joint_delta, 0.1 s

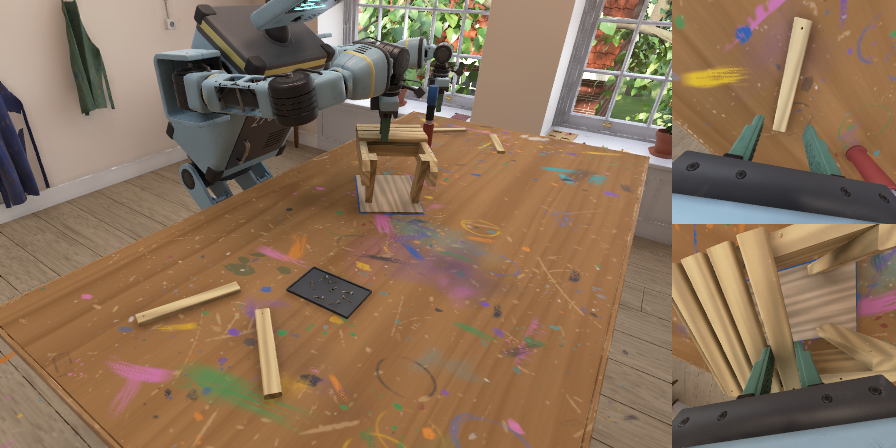R joints 126 5 -81 87 -80 93 -133, 459 71 180, -10 13 -99, 58 -80 -16, 28. L joints 132 98 -97 80 88 -93 21, 341 712 104, 0 1 -100, 64 -77 0, 52. Torso joints 332. Base. Camera 1023 -962 563, -50 71 -50, 81 58 2

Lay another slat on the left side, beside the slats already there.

R500500500500500500500514 L500500500499500500500500
